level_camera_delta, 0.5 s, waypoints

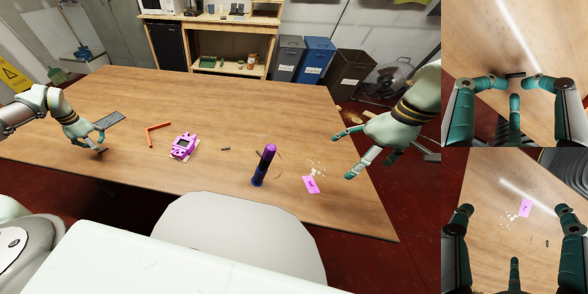R 407 359 252, 0 100 -1, -98 0 22, 142, tips 0 -82 147, 71 41 147, -71 41 147. L -549 506 416, 0 100 0, 29 0 96, 24, tips 0 20 132, 17 -10 133, -17 -10 133. Base. Camera 549, 0 78 63, 100 0 0

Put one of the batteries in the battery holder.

R501500500500500500500 L497505501500622500499t500500501i501501500m500500500 B500500500
